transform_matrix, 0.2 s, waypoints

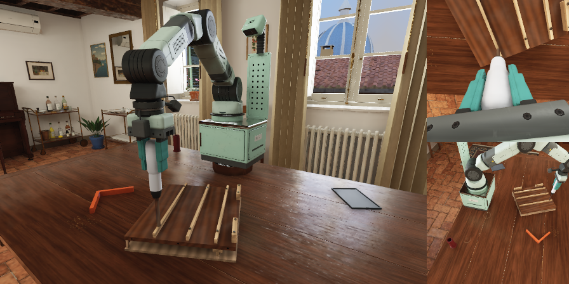R 581 121 219, -2 -1 -100, -25 97 0, 34. Camera 928 534 406, -80 -55 -24, -57 82 -1
matrix: -0.969 -0.246 -0.023 0.581 -0.246 0.969 -0.006 0.121 0.024 0.000 -1.000 0.219; gripper: 0.034

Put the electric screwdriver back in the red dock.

matrix: -0.969 -0.246 -0.025 0.581 -0.246 0.969 -0.007 0.121 0.025 0.000 -1.000 0.215; gripper: 0.000
